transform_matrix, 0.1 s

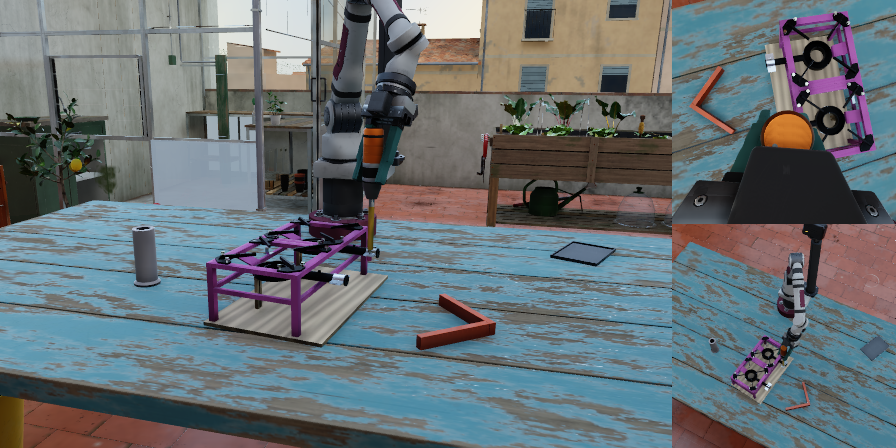R 416 151 215, 41 -17 -90, -38 -93 1, 35. Camera 1343 339 364, -94 -25 -24, -26 97 1
matrix: 0.830 -0.378 0.410 0.416 -0.335 -0.926 -0.174 0.151 0.445 0.007 -0.896 0.215; gripper: 0.035

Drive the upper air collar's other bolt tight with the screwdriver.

matrix: 0.831 -0.377 0.409 0.416 -0.335 -0.926 -0.173 0.151 0.444 0.006 -0.896 0.215; gripper: 0.025
